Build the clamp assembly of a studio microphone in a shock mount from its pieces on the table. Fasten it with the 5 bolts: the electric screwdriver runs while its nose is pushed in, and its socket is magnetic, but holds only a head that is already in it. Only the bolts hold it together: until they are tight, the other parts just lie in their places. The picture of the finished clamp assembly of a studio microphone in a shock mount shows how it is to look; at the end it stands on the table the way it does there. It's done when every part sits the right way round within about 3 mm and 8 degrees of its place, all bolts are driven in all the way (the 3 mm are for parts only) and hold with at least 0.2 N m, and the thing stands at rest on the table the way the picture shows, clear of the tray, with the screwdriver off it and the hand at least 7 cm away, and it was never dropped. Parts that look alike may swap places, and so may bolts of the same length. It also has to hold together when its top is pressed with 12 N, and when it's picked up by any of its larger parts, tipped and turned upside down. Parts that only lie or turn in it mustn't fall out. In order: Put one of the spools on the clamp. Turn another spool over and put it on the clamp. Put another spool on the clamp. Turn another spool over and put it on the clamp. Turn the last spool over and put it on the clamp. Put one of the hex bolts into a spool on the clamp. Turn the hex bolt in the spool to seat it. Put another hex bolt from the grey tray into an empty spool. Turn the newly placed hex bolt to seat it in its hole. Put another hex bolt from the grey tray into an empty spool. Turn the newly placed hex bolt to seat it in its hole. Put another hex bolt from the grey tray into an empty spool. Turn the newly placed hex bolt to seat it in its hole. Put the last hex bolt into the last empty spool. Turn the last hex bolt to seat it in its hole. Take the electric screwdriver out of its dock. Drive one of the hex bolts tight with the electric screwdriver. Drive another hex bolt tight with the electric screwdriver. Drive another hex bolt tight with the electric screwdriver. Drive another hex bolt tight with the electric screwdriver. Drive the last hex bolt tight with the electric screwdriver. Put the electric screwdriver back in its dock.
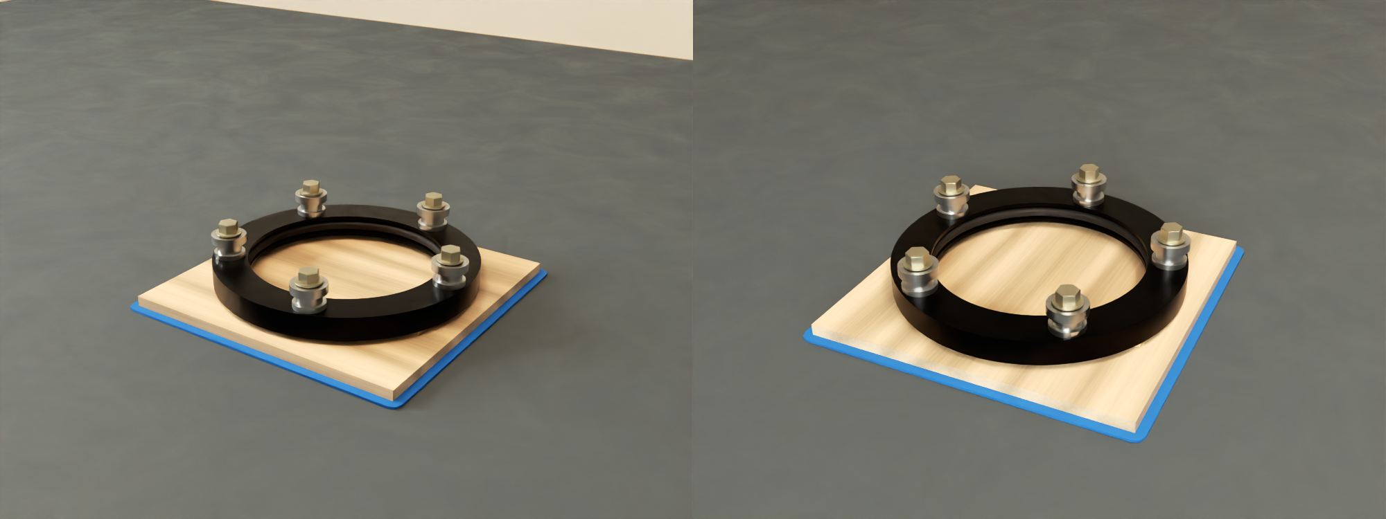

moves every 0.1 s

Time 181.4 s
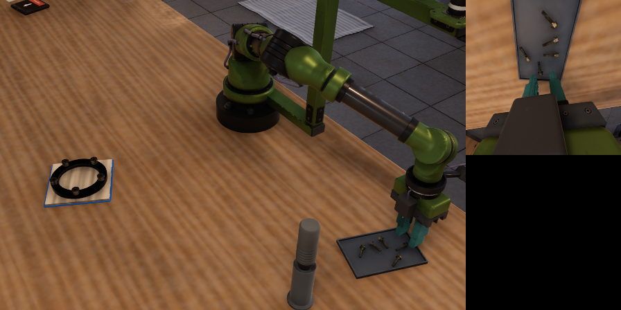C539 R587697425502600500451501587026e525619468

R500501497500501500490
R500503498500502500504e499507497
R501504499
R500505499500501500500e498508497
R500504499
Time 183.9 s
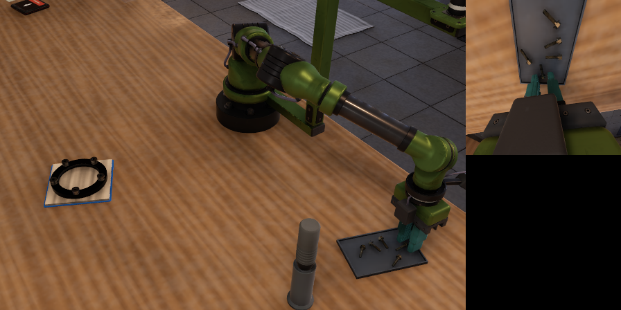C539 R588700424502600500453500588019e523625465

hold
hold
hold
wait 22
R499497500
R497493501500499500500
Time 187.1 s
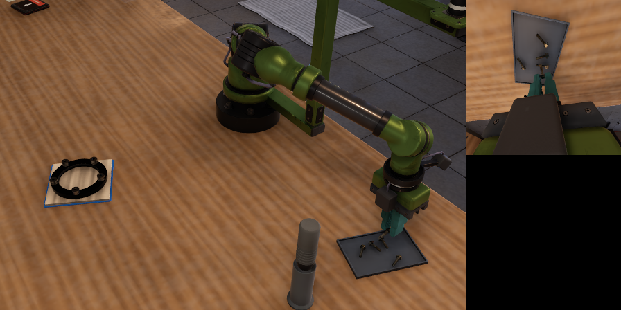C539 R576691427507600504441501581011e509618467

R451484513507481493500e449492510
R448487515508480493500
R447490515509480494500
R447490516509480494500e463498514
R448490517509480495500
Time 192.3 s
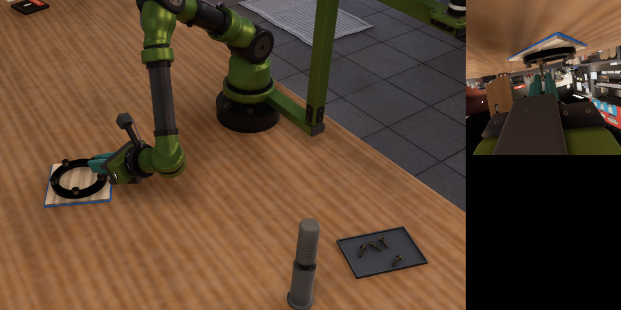C539 R425687470422543545450500413011e466603494

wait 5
R500501500
hold
hold
R500501500501500502500
R500501500503500505500
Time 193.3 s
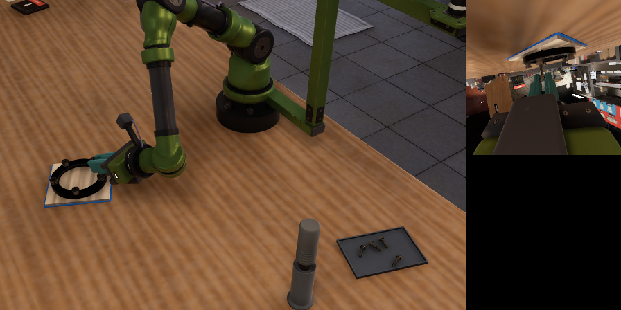C539 R425687470421542545450499413011e466603493

R501501499504500508500
R502501498506500510500
R503500498507500511500
R504499498507500512500
R504499498506500511500
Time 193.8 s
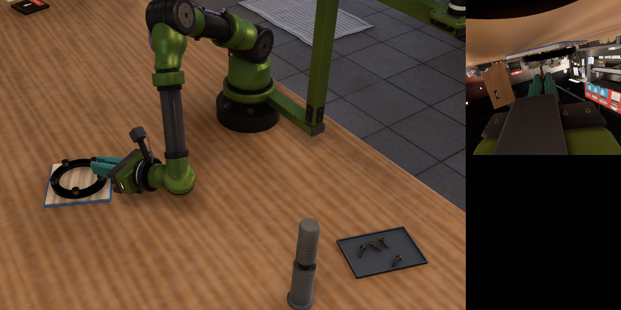C539 R427687469415522549450500413011e472609483

R503500498504500508500
R501500499502500504500
hold
hold
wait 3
R500500501
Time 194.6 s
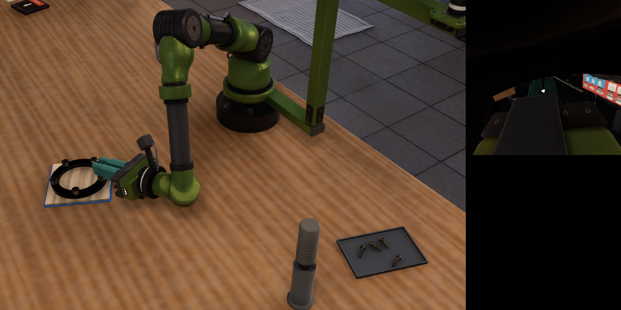C539 R427687469414513549450499413011e475612479

R499501501
R499502500
R500504500e496504500
R500505500
R500505500
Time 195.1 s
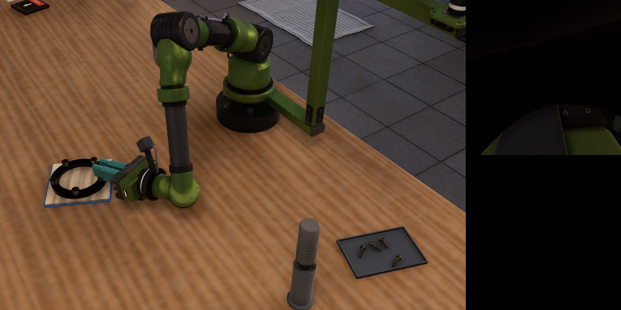C539 R427689469414513549450499413011e474614479

R500504499
R500504499
R500503500
R501502500
R501502500
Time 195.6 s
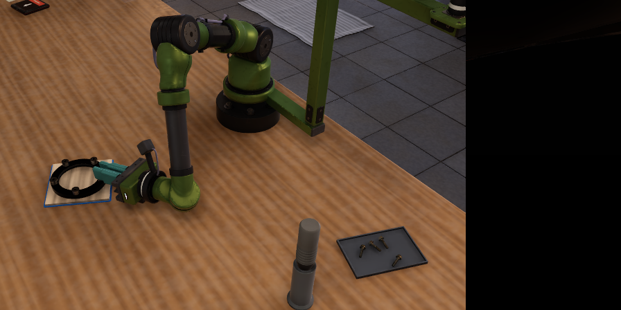C539 R427690469414513549450499413011e474615479

hold
R501502500
hold
hold
hold
hold
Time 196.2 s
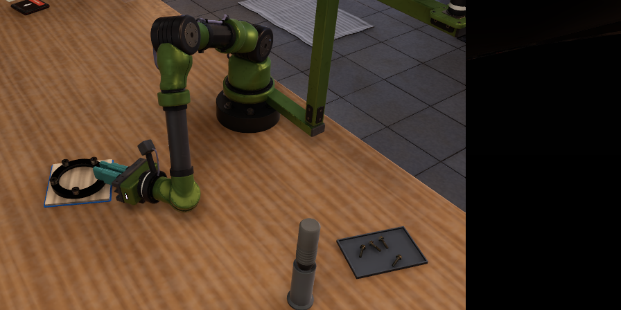C539 R427690469414513549450499413011e474615478

hold
R501501500
R501499500
hold
R500500500
R500502500
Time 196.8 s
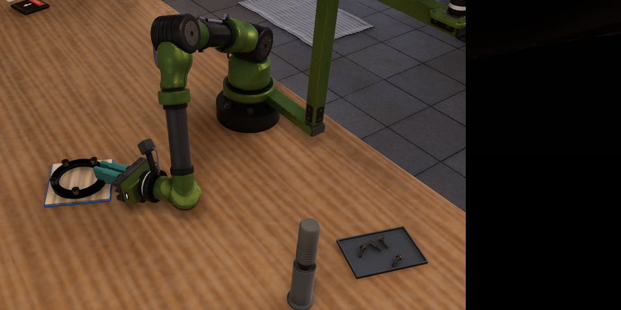C539 R428690469414513549450499413011e474615479

hold
hold
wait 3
R500500500
R500499501
hold
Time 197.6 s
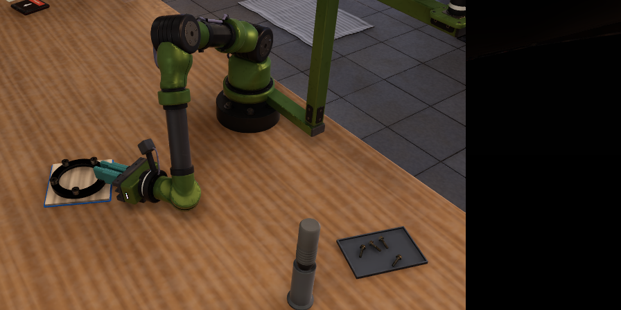C539 R428690469414513549450499413011e474615479

R500501501
hold
R499501500
hold
R500501500
hold
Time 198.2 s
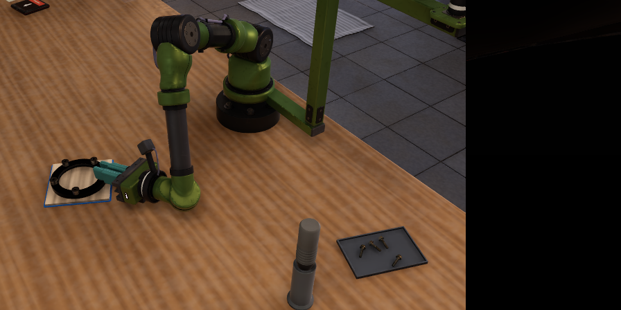C539 R427691469414513549450499413011e474615479

R501500500500500500519
hold
hold
hold
hold
hold
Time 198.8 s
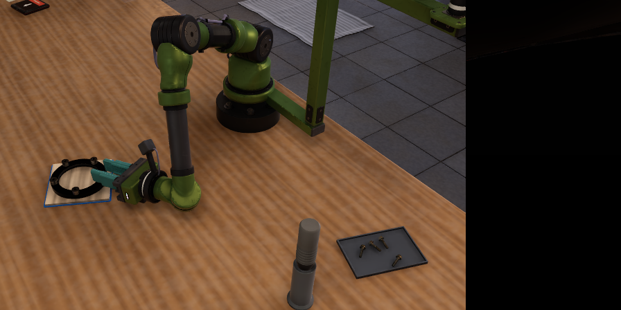C539 R428691469414513549450499413030e474615479

hold
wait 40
R500500500499500498500
R500500500497499494500
R500500500494497488500
R500499500491495482503
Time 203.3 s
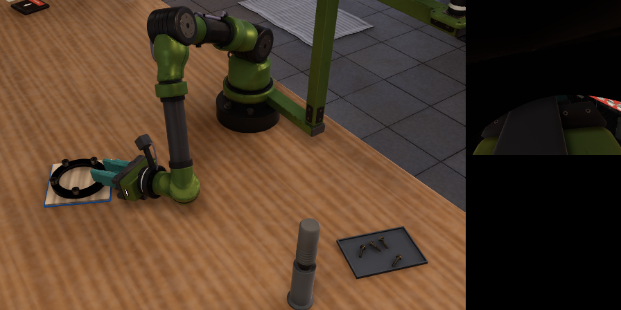C539 R428691469414520548451500413030e471611483

R500499500489494479500e477471543
R500500500488494476500
R500501499488493475500
R500501499489492474495
R500501499490491474500
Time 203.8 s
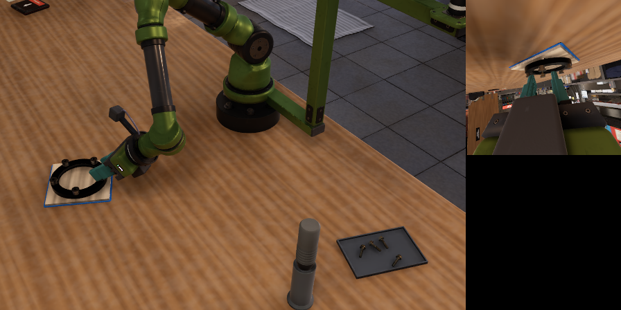C539 R428691469427562529462500407033e461598508

R499501499491489473500e484491553
R499501500493485472504
R499502500494480472506
R500502499496474473500e483512545
R500502500499469474500
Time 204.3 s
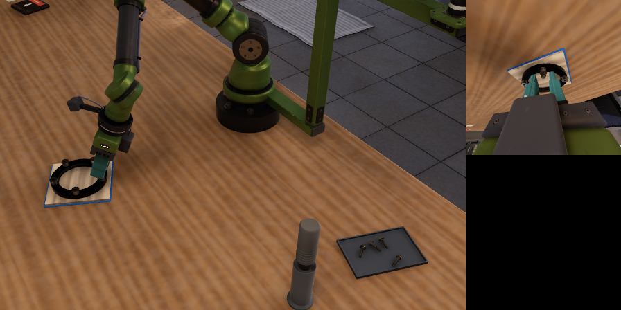C539 R428691469468595502496501400025e452597534

R500503501502467476500
R500504501504469480500
R500505500504477486500e487519501
R500504500502487493503
R501502500501494497500
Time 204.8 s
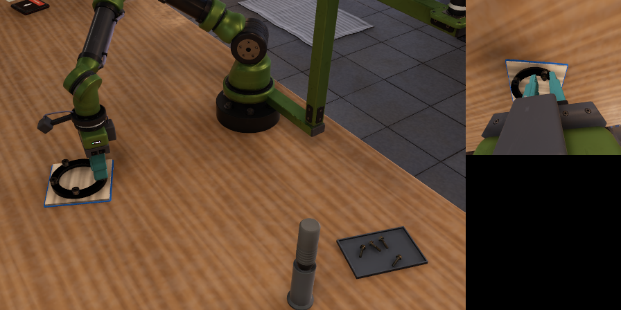C539 R427693469499600499541500409025e445607539

hold
hold
R500501501500500501503
R500501501500500501496
R499500500
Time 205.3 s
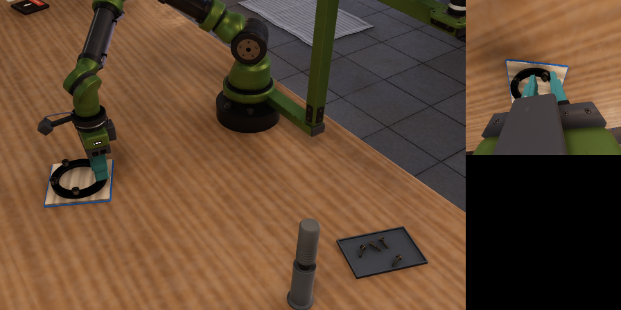C539 R428694469499600500542500409028e445607539

hold
R500500500500500500506
hold
hold
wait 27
R501500499
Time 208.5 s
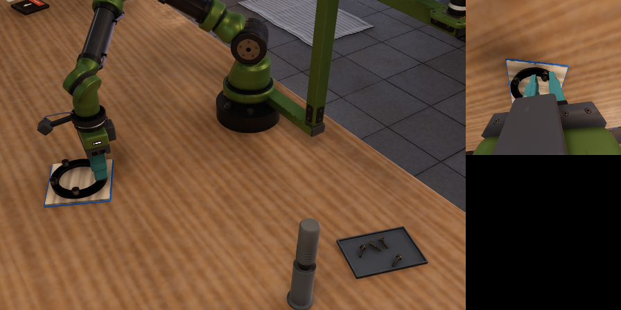C539 R428694469499600500542500409024e445607539

R502500498500500500485
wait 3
R500501500
hold
hold
R500502500500507500500
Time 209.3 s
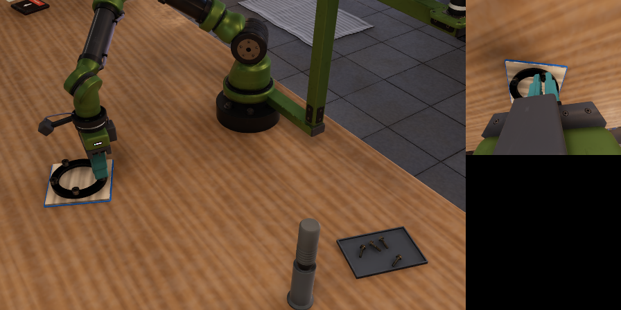C539 R428694468499600500542500409011e445607539

R500502500500517500500
R500502500500532500500
R500502500500546499500e501499498
R500502500500554499500
R500502500500556500500e502497497
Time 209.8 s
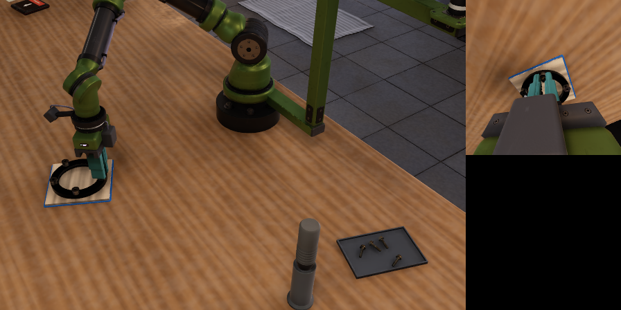C539 R428694468500600499480499402011e446605538

R500502500500556500500
R500502501500556500500
R500502501500556500500e503496496
R500502501501556500500
R500502500500557499500
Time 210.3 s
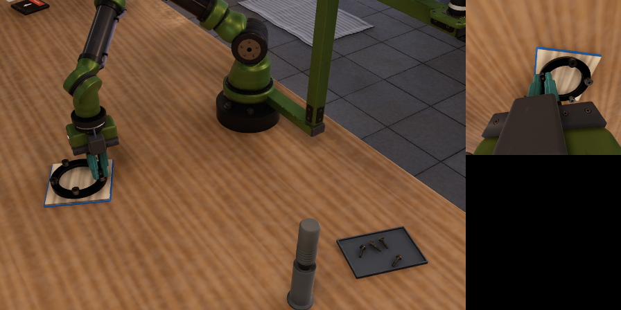C539 R428694468499600500406499467011e448602536

R501502500500557500500e503496495
R501502500500556500500
R501502500500556500500
R501502500500556499500
R501502499500556499500e504496495
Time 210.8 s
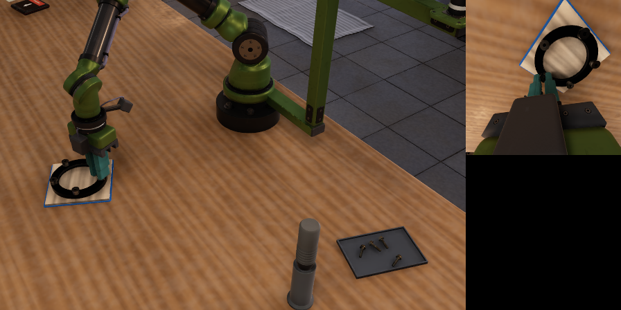C539 R428694468499600500417499556011e451599533

R501502500500556500500
R500502500500556500500
R500501500500556500500e506494494
R501501500500557500500
R501501500500556500500
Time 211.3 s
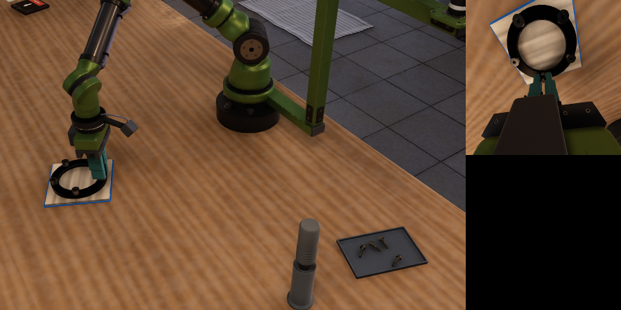C539 R428694468499600500505500600011e454596529

R501501500500556500500e507494493
R501501500500556500500
R501501500500555500500
R501501499500546500500
R501500500500533500513e503498496
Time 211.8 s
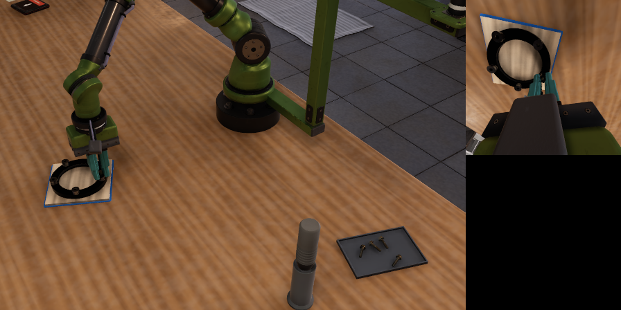C539 R428694468499600500588501548011e459592524

R500500500500518500500
R500500500500507500500
hold
hold
hold
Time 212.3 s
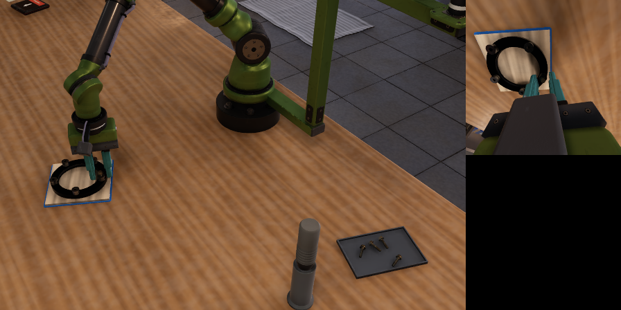C539 R428694468499600500597501526024e459592524

hold
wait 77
R500498499
R500494499
R502489498499499500500
R506484495500497500500
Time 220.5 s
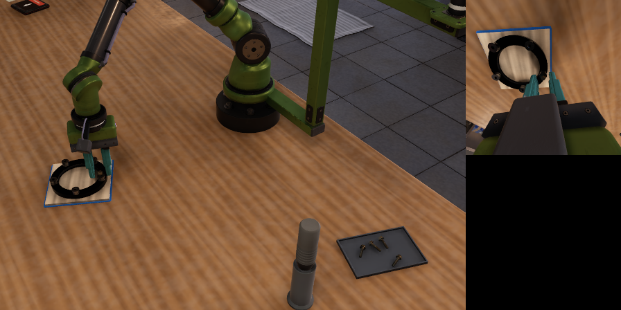C539 R428692468499600500596501526024e460591525

R513481490500494500500
R522481484500490500500
R531485478500486499500
R538491472500482499500
R543495469500480500500e506500485
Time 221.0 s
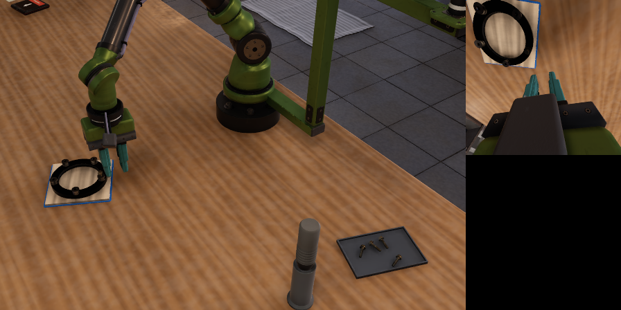C539 R442683458500600500589500546024e466587521

R545496467500480500500
R546497468500479500504
R547499470500479500500
R548500472499479500500e505505479
R550500473499478499497
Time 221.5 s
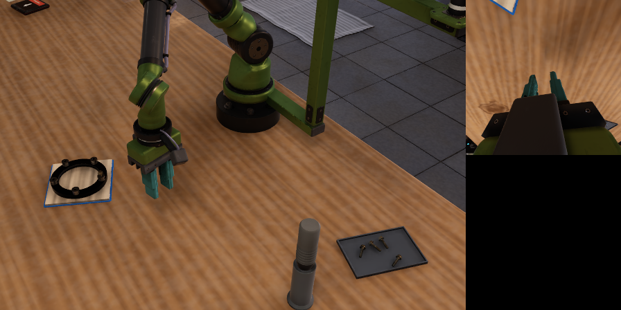C539 R467682442499600500564501577028e470588511

R550500476500478499500
R550499480500478500500
R550498483500478500500
R551499483500478499500e510507479
R552501482500479499500
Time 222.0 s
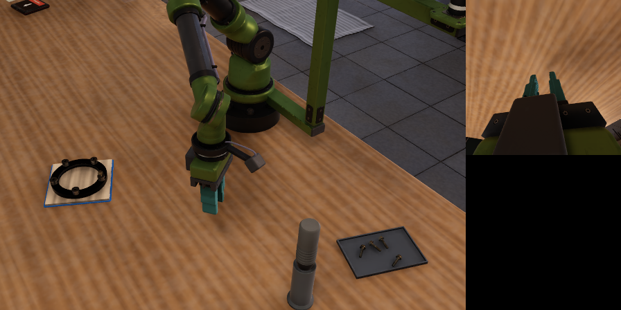C539 R494682431500600500528500596025e475591499

R552501482499479500500
R553500482499478500500
R554500482500478499504e519514473
R554502484500478499500
R553504487500478500500
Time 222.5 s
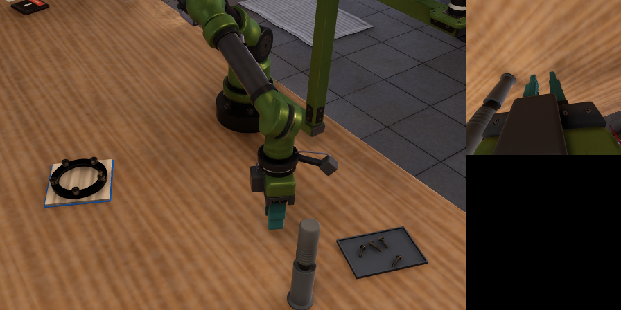C539 R520682422501600500491500600025e486598484

R553505489500479500500
R554505488500479499504
R554505489499479499497e530519479
R554507493499479500500
R553509498500479500500
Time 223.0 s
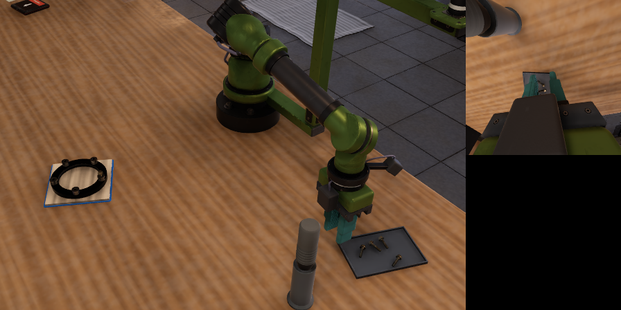C539 R549685416501600500453500588026e503607473

R552511500500480499500
R549514501499482499500
R545516502499484500500
R538517501500486500500e527523492
R527515500500490499500
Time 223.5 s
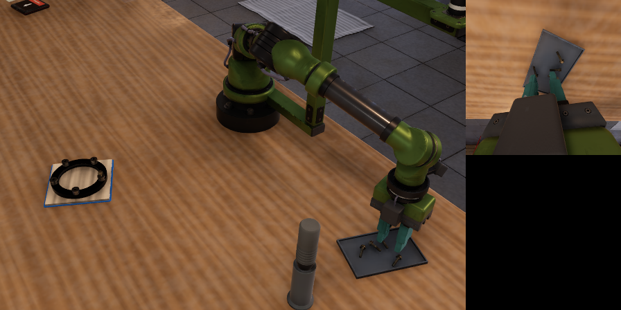C539 R576692417500600501426500567026e521618467

R516513499500494499500e508518494
R507509499
R502505499e499508497
R500502500
hold
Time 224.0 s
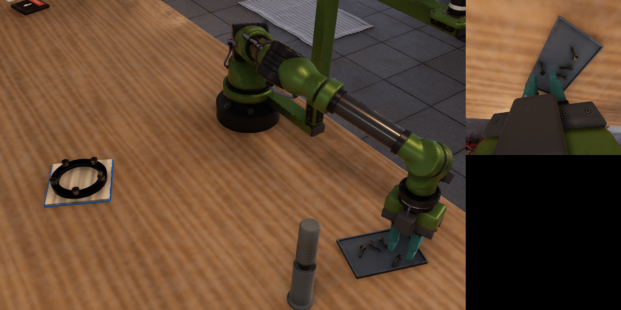C539 R582697416501600501421500562026e523624465

R500500500
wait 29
R500500500500500500497
R500501500
R501503500500502500493
R501505500500503500500
R501505500500504500500
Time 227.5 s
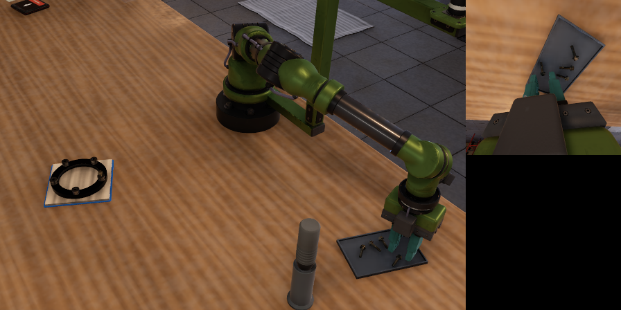C539 R582698416501600501422500563024e523624465

R500506500
R500506500
R500505500
R500503500
R500502501
